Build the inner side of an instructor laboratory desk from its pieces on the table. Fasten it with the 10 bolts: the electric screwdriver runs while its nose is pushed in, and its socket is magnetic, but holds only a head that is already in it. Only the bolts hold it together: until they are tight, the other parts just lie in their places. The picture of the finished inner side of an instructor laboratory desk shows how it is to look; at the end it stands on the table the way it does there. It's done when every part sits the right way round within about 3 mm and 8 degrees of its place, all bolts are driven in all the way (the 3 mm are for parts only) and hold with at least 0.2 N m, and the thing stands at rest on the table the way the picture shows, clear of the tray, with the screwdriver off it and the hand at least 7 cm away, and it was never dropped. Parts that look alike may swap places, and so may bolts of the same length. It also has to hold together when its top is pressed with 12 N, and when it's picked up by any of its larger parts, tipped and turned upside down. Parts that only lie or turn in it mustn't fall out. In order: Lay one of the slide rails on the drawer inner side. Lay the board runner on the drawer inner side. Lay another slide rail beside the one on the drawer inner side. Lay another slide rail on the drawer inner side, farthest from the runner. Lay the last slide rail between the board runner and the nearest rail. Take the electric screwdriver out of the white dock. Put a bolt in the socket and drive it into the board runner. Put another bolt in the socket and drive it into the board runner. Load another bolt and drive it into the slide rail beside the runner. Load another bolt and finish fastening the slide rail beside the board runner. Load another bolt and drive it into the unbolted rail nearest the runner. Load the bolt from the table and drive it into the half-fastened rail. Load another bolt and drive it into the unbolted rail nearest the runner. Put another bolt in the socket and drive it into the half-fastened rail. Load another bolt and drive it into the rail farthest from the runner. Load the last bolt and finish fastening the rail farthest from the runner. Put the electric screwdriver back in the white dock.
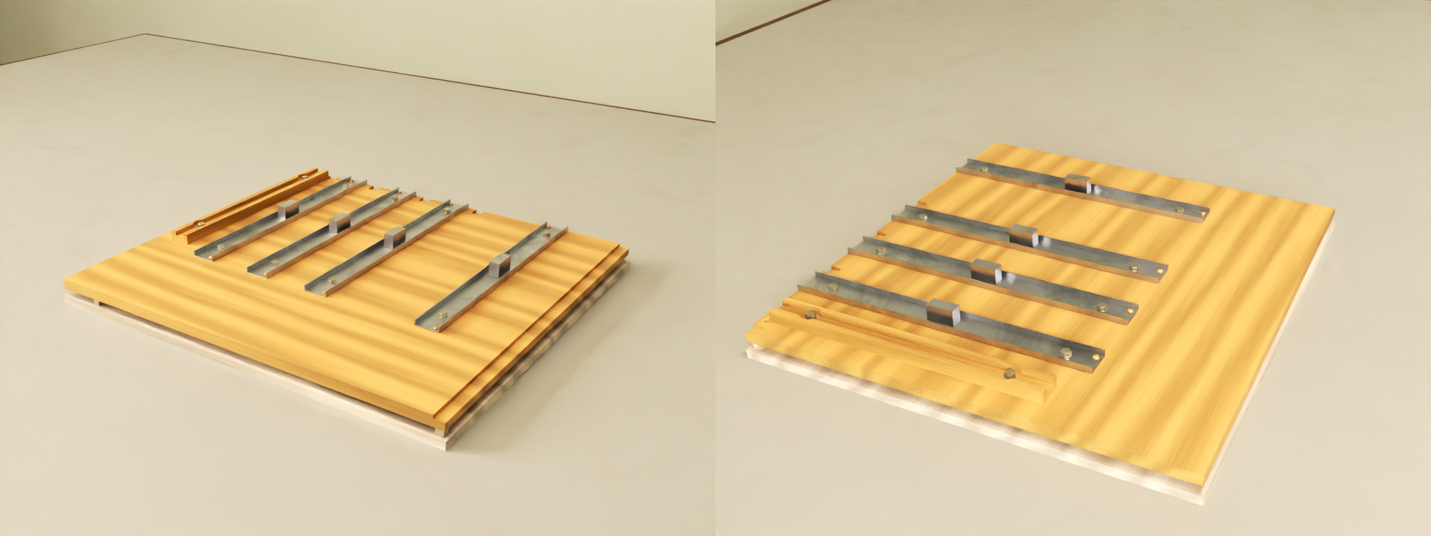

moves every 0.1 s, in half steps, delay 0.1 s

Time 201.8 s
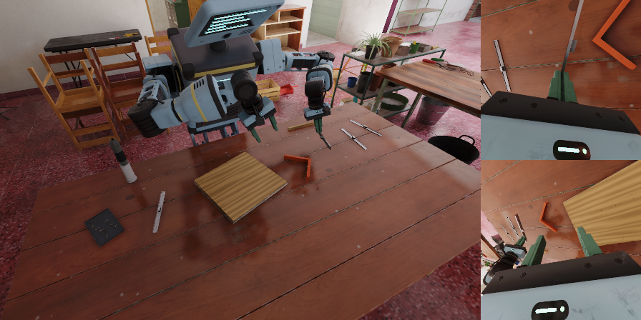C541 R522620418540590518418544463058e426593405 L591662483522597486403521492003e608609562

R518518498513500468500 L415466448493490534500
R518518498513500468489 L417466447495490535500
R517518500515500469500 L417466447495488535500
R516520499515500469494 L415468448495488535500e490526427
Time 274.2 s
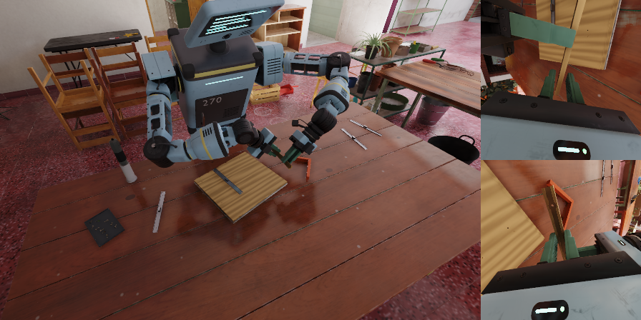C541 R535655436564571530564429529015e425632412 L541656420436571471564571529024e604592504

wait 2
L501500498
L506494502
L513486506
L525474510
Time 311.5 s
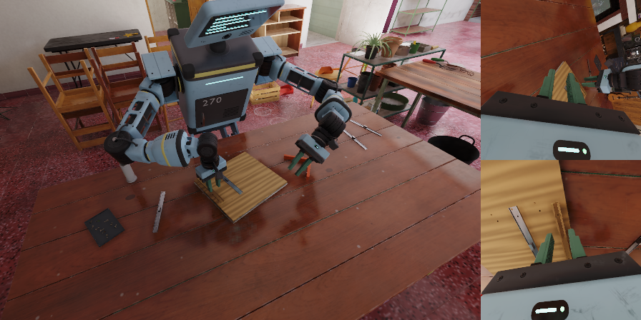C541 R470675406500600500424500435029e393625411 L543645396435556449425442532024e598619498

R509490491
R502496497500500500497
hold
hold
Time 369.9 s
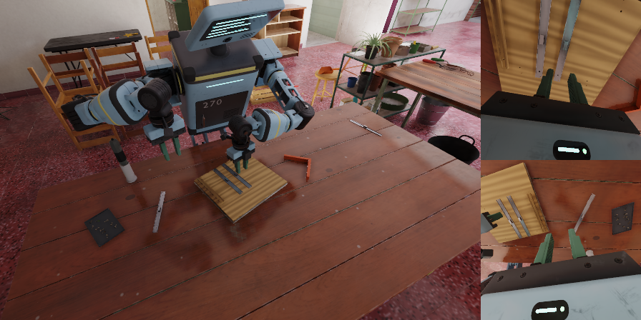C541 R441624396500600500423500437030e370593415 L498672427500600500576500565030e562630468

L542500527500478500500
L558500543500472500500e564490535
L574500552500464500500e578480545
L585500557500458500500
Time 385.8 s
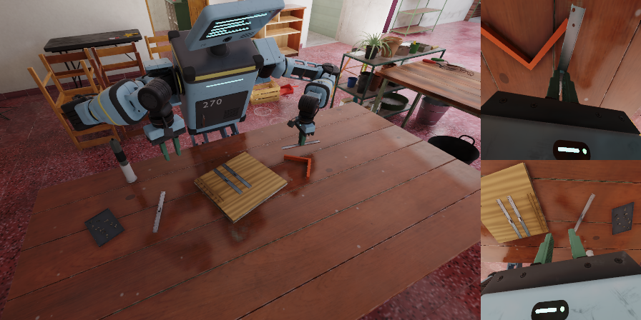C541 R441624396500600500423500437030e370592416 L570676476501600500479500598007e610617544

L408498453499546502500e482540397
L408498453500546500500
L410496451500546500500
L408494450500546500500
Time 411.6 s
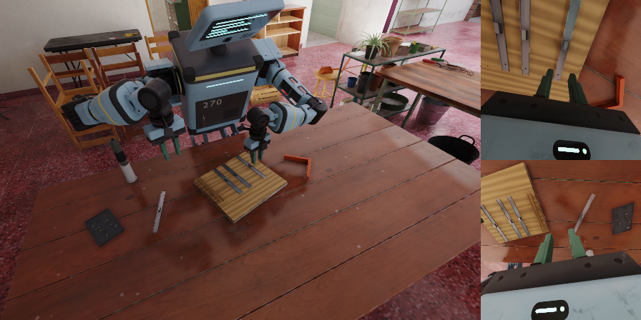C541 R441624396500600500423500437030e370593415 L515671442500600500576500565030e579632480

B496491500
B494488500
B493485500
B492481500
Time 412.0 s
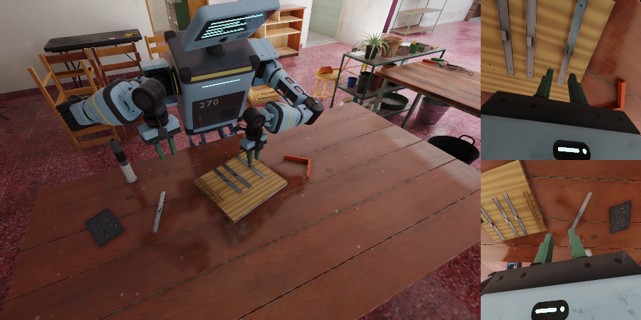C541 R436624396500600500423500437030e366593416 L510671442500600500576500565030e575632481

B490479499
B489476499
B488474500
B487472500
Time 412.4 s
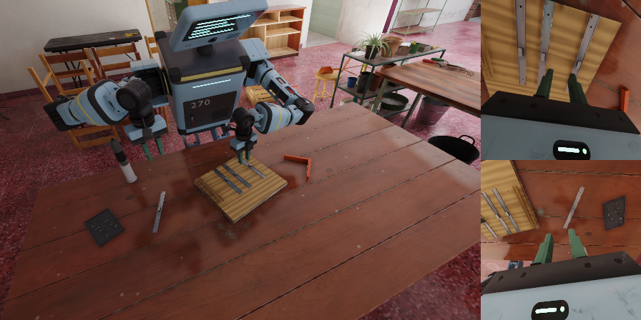C541 R425624396500600500423500437030e356593416 L499671442500600500576500565030e565632480

B485470500
B484467500
B484465500
R498500499 B484464499
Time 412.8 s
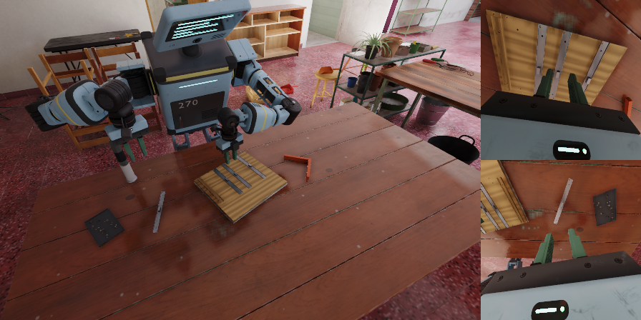C541 R410624396500600500423500437030e341593416 L484671442500600500576500565030e550632481

B483464499
B482463499
B482462500
B482461500
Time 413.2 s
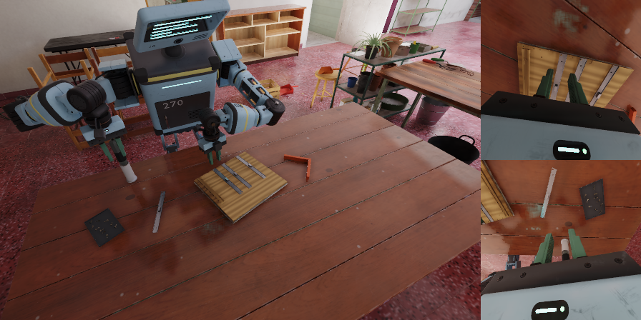C541 R392624396500600500422500437030e323593417 L465671442500600500577500564030e532632481

B482461500
B482462499
B482462499
B483463500
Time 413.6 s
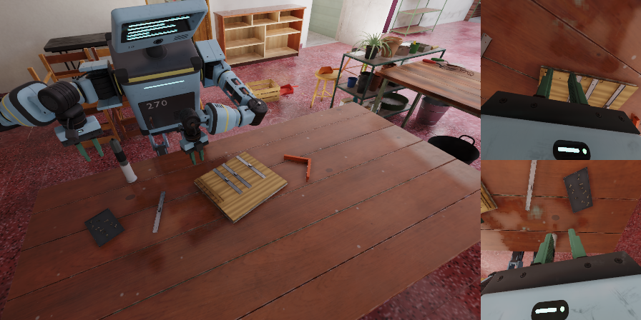C541 R373624397500600500422500437030e304593417 L446671442500600500577500564030e514632481

B483464500
B484465499
B485467499
B485469500
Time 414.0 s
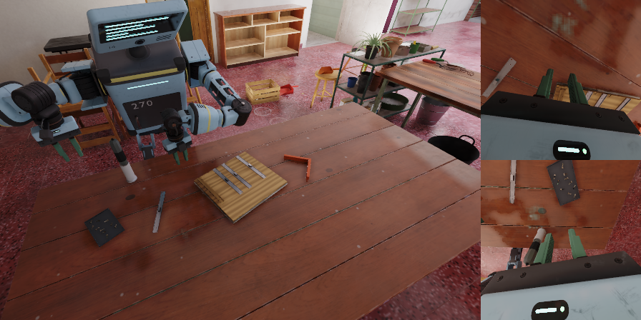C541 R355624397500600500422500437030e286593417 L429671442500600500577500564030e496632481

B486471500
B487473500
B489475500
B490477500
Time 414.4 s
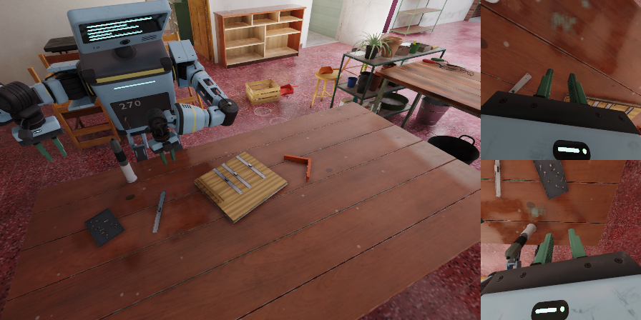C541 R341624397500600500422500437030e272593418 L415671443500600500577500564030e481632481

B491480499
B492484499
B494487500
B495490500
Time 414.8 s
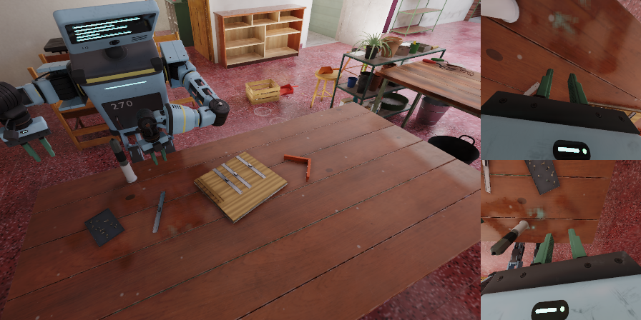C541 R331624398500600500422500437030e262593418 L405671443500600500577500564030e471632481

B497493500
B498496500
hold
hold
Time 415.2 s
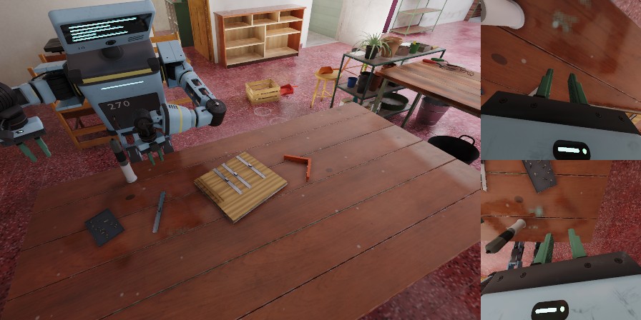C541 R329624398500600500422500437030e258593418 L402671443500600500577500564030e468632481

hold
hold
hold
hold
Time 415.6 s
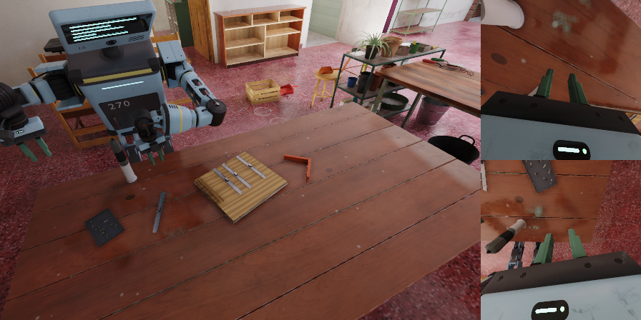C541 R329624398500600500422500437030e258593418 L403671443500600500577500564030e468632481

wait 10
L501500496500492500500e502492497
L501500491500480500500e505478493
L504502483500466500500e507468490
L507502476500454500500e505470489
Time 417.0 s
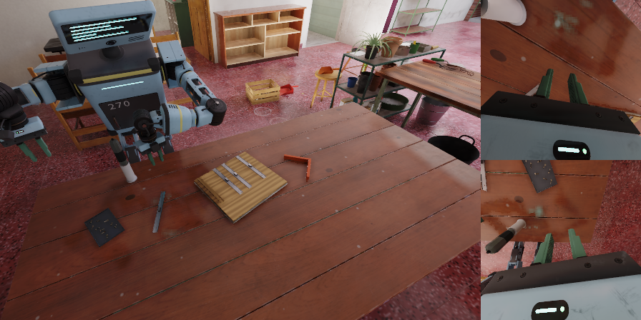C541 R329624398500600500422500437030e258593418 L403671442500600500572500569030e468630481

L508504471500446500500
L507502469499444502500
L507504469499444502500
L507504469498446499500
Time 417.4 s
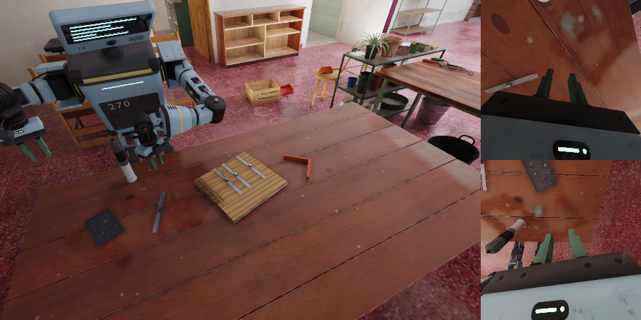C541 R329624398500600500422500437030e258593418 L404672436500600500540500592030e468627479

L507504469500446500500
L507504469500444500500
L506504470500444500500
L505502469498444499500
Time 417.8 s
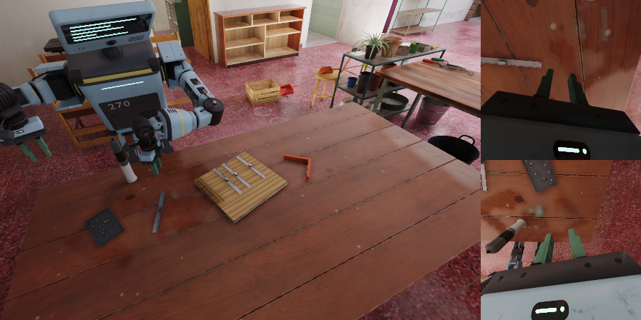C541 R329624398500600500422500437030e258593418 L406673429500600500499500600030e465629478

L507504469498444499500e487500491
L508504471500444500500
L508502471500444500500
L508504471500444500500
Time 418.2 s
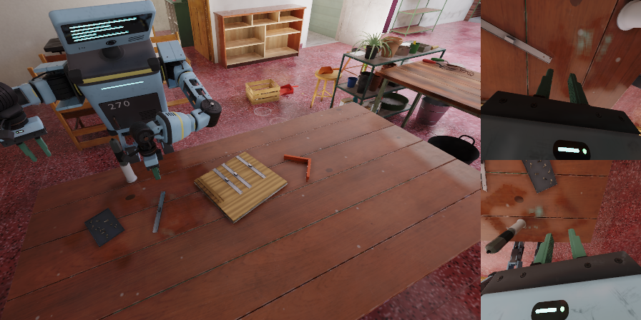C541 R329624398500600499422500437030e258593418 L408674423500600500457500590030e462629476

L506504470500444500500
L506502470498446499500
L506500470498446499500
L506502470499444502500
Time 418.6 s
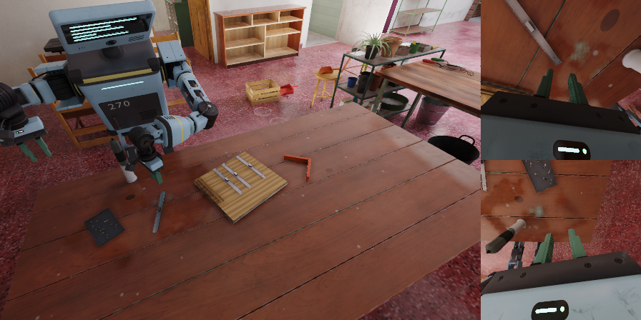C541 R329624398500600500422500437030e258593418 L409674416501600500423500564030e458631474

L507504469499444502500
L507504469500444500500
L506502470500446500500e484496489
L507504473498448499500
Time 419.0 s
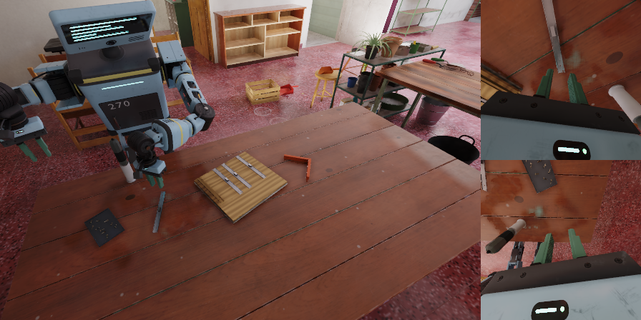C541 R329624398500600500422500437030e258593418 L411675409500600500403500526030e454632472

L507502476498456499500
L504502483500470500500
L501500491500484500500
hold
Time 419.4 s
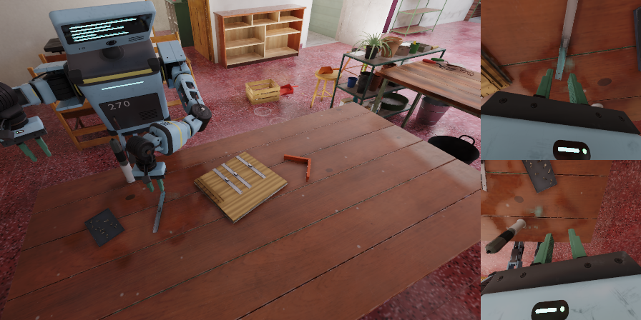C541 R329624398500600500422500437030e258593418 L412676404500600500400500493030e451631470

hold
hold
hold
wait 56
L501504496500498500503
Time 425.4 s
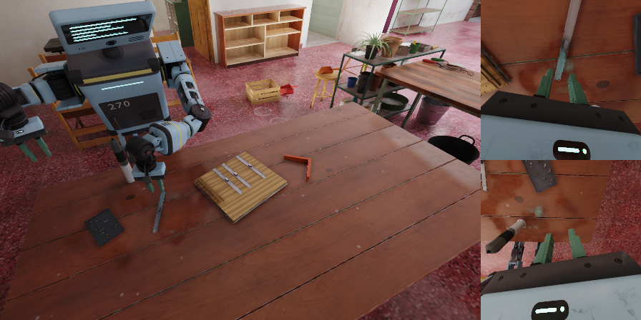C541 R329624398500600500422500437030e258593418 L412676404500600500400500491030e450631470

L501512484
L502524472500500500491
L504534459
L505540455498500499491
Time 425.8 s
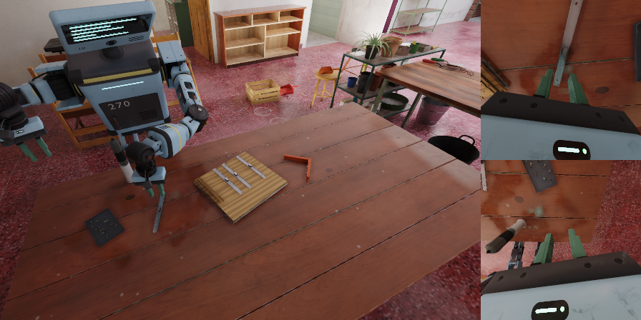C541 R329624398500600500422500437030e258593418 L412679400500600500400500490024e448631468

L503538461
L501534474
L501530488
L500528497
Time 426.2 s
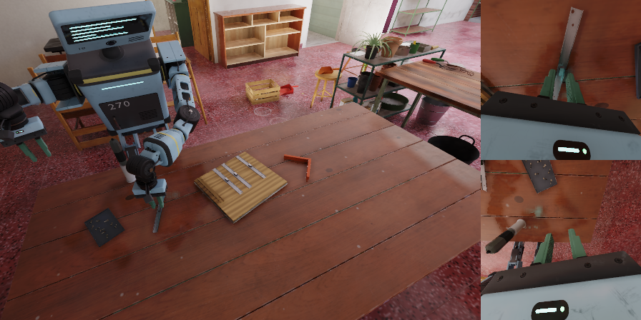C541 R329624398500600500422500437030e258593418 L413687392501600500400501490022e439630465

L501520498
L501512498
L500506500
L499502502500500500478
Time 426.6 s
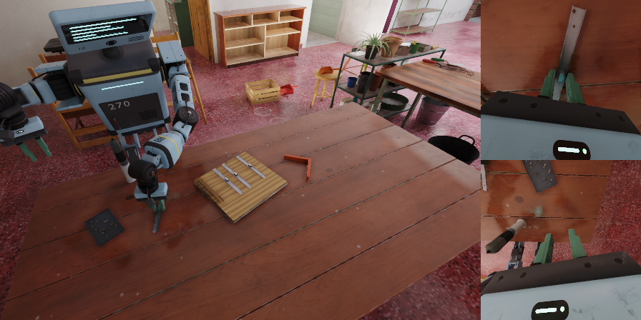C541 R329624398500600500422500437030e258593418 L413691392501600500400501490022e437631465

hold
L500500500
hold
hold
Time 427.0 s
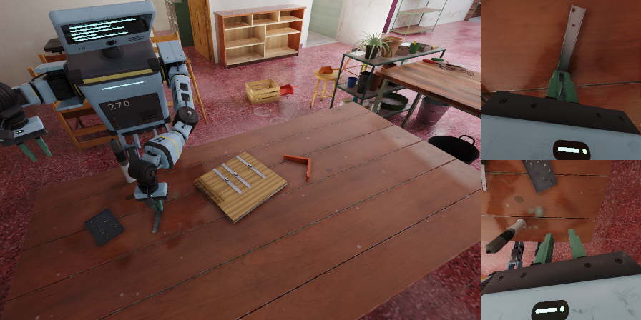C541 R329624398500600500422500437030e258593418 L413691392501600500400501490007e437632465

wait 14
L500498500
L500486500
L503468500500502500500
L506448502500508500500
L512438504500516500500
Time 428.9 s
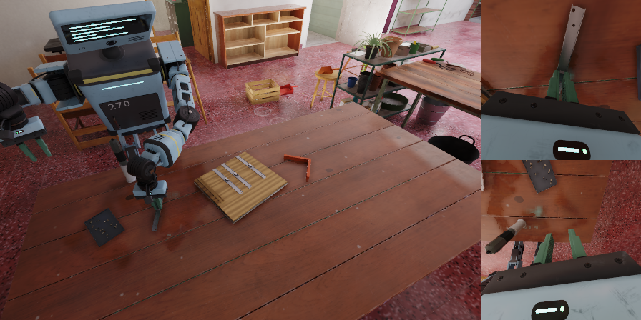C541 R329624398500600500422500437030e258593418 L413687392501600500400501492007e438630465

L526450508500532500500
L540470516502548501500
L548486519502556501500
L546494518500558500500
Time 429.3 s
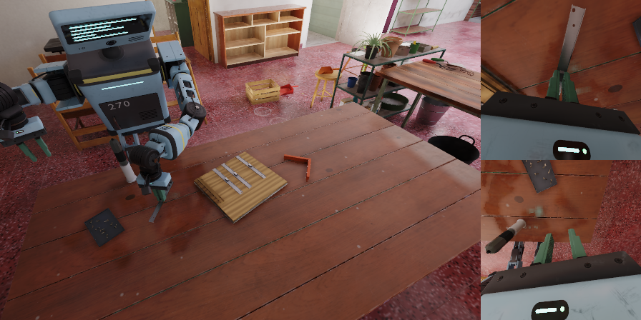C541 R329624398500600500422500437030e258593418 L420677395500600499402500520007e446627466

L545496517500556500500
L545498517500556500500
L546498518501556498500e541490519
L548500519501556498500
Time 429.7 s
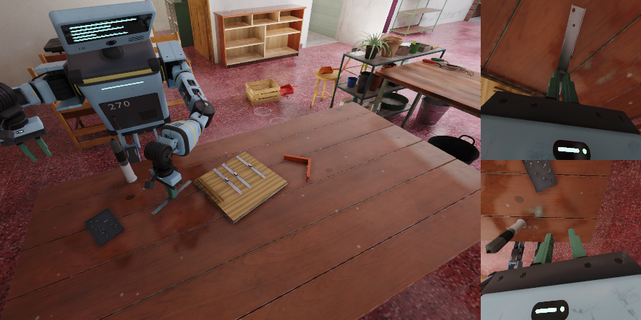C541 R329624398500600500422500437030e258593418 L430677398500600499420501560007e455627470

L547498516500558500500
L546498515502558501500
L546498515500556500500
L546498515500556500500
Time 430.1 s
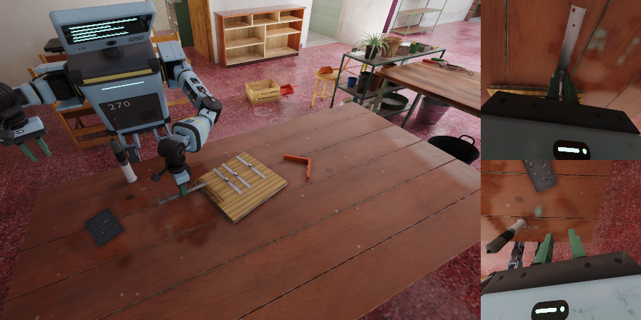C541 R329624398500600500422500437030e258593418 L441676402500600499453501588007e464625475

L545498517501558498500
L545498517501558498500
L545500517500556500500
L546500515500556500500e528486522
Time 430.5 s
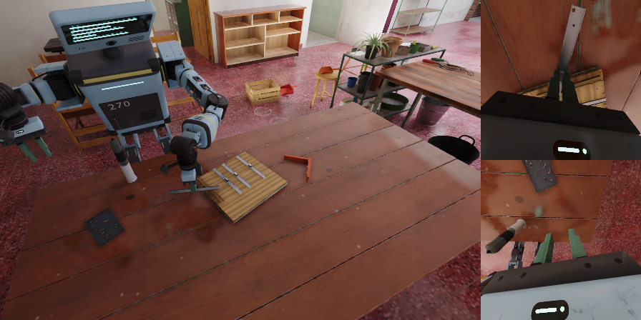C541 R329624398500600500422500437030e258593418 L451676405501600500495500600007e470624479

L546498515500558500500
L546496515500558500500
L546498518500556500500
L545498517500556500500
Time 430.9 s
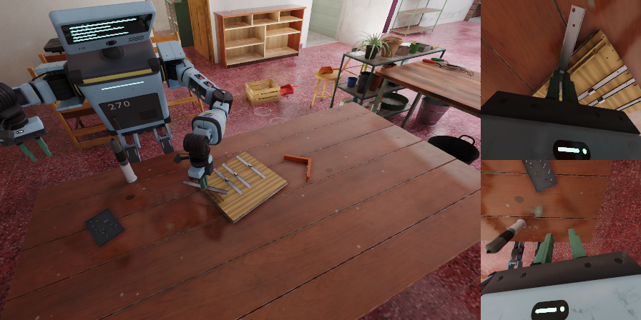C541 R329624398500600500422500437030e258593418 L461676409500600499538501593007e476621484

L544498514500556500500
L541498511501550498500
L532498510501538498500
L521500508500526500500
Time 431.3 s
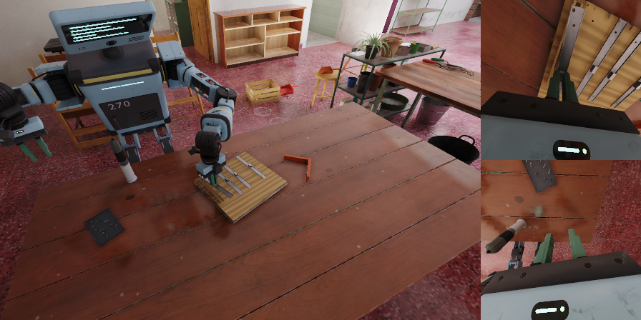C541 R329624398500600500422500437030e258593418 L470675412501600500570500571007e480620488

L510500502500512500500
hold
L500498500
L500498500500500500500
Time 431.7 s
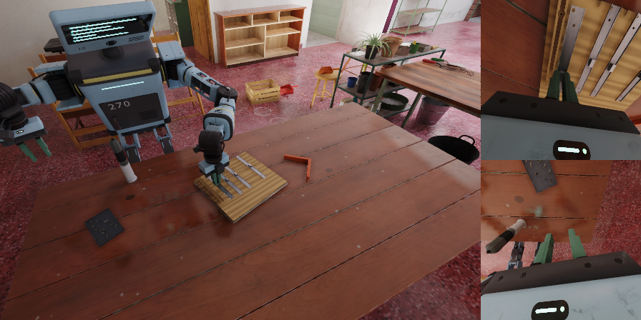C541 R329624398500600500422500437030e258593418 L472675412501600500576500565007e481619489

L500500500
hold
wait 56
L499506509
L497516518
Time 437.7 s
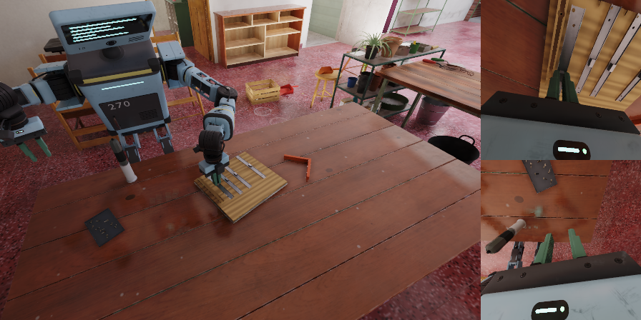C541 R329624398500600500422500437030e258593418 L472675412500600500576500565007e481619489

L496526527
L493532531
L494530525
L497526515
